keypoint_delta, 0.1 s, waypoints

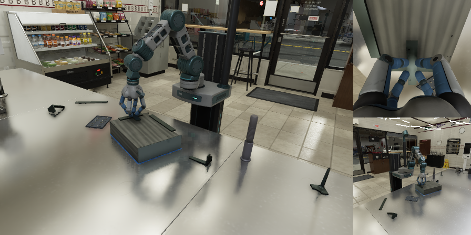R -206 483 1109, -5 100 7, -99 -6 13, 28, tips 0 -23 156, 23 0 156, 0 24 155, -23 0 156. Base. Camera 1358, 2 41 91, 100 -5 0

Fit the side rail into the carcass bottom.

R519490472487498506517502486t500510495i483500492m500485493r516500492 B500500500
